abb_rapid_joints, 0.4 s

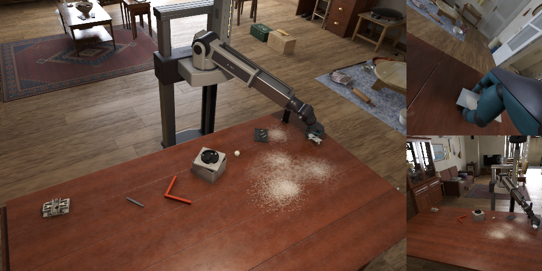R joints -28 73 197 34 -50 -63, 638 414 775, 0 0 -100, 29 96 0, 20, tips 15 16 122, 15 68 123, 7 35 82, -8 30 74, -17 32 66. Torso joints 678. Base. Camera 1474 -830 1919, -65 38 -66, 48 88 3
MoveAbsJ [-27.8,72.7,197.3,34.1,-50.4,-62.5], vmax, fine, tool0;
g_MoveTo 20.0;
Set_thumb [15.3,16.3,121.7];
Set_index [15.1,67.8,122.9];
Set_middle [6.5,34.8,81.8];
Set_ring [-8.3,30.3,73.6];
Set_little [-17.5,31.6,65.9];
Set_torso [677.9];
Set_base [0.0,0.0,0.0];

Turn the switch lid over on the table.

MoveAbsJ [-27.9,72.7,194.1,33.4,-49.6,-60.9], vmax, fine, tool0;
g_MoveTo 18.4;
Set_thumb [15.3,17.3,121.7];
Set_index [14.9,66.9,122.9];
Set_middle [6.5,34.8,83.9];
Set_ring [-8.3,30.3,74.6];
Set_little [-17.9,31.5,68.5];
